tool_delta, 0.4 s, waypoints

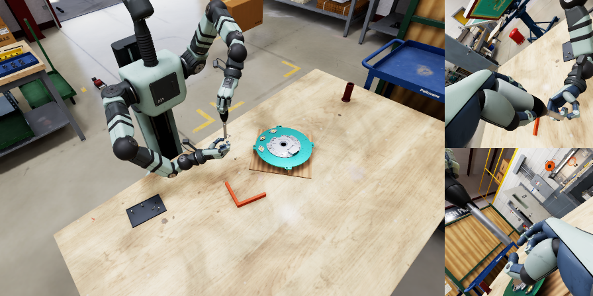R -38 801 817, 68 -24 70, 68 -16 -72, 7, tips 14 26 90, 15 54 91, 5 36 62, -9 34 55. L -39 640 822, -7 99 -7, 35 9 93, 27, tips 12 -19 104, 20 -59 106, 5 -58 105, -8 -36 47. Base. Camera 983, -5 72 69, 100 7 0

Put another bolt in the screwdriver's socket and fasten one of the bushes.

R498502504500500500501t500500500i500500500m500500500r500500500 L496504499500500500485t503470489i498516495m500513494r500500500 B531573501
